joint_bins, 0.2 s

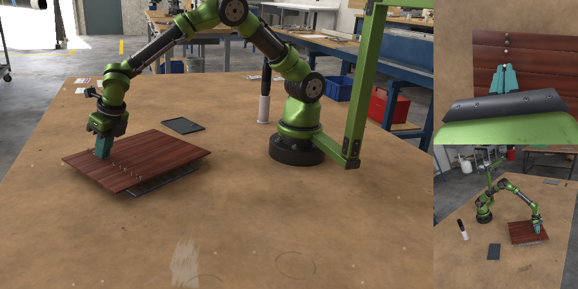R joints -10 45 -8 81 -26 48 -138, 560 -3 55, 25 -22 -94, -65 -76 0, 6. Camera 472 911 459, -22 -89 -40, -97 23 2

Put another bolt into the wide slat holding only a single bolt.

129 129 128 126 128 129 127 0
